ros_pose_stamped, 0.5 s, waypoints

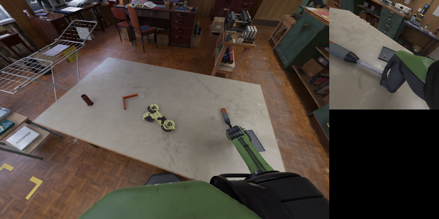R 370 -491 772, 21 -1 -98, -6 -100 0, 0, tips 18 41 106, 19 53 107, 7 45 64, -10 42 57. Base. Head -5 54. Camera 123 -7 1481, 59 -5 -81, -9 -100 0
pose: {position: {x: 0.3695, y: -0.4910, z: 0.7716}, orientation: {x: 0.994, y: -0.031, z: 0.106, w: 0.004}}
gripper: {position: 0.0000}
thumb: {thumb_x: 0.0184, thumb_y: 0.0406, thumb_z: 0.1055}
index: {index_x: 0.0190, index_y: 0.0535, index_z: 0.1071}
middle: {middle_x: 0.0066, middle_y: 0.0449, middle_z: 0.0638}
ring: {ring_x: -0.0103, ring_y: 0.0423, ring_z: 0.0566}
base: {forward: 0.0000, left: 0.0000, turn_left: 0.000}
head: {pan: -0.086, tilt: 0.941}

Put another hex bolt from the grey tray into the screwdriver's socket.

pose: {position: {x: 0.3650, y: -0.4904, z: 0.7727}, orientation: {x: 0.995, y: -0.033, z: 0.099, w: 0.006}}
thumb: {thumb_x: 0.0184, thumb_y: 0.0436, thumb_z: 0.1042}
index: {index_x: 0.0193, index_y: 0.0511, index_z: 0.1055}
middle: {middle_x: 0.0066, middle_y: 0.0442, middle_z: 0.0631}
ring: {ring_x: -0.0103, ring_y: 0.0422, ring_z: 0.0566}
